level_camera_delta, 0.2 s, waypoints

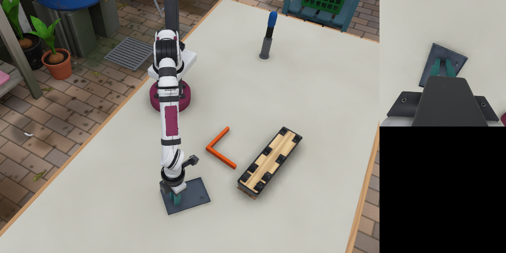R -44 988 495, 0 100 0, -60 0 80, 14. Camera 1764, 0 78 63, 100 -1 0

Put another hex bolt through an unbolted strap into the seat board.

R500500500500500500498
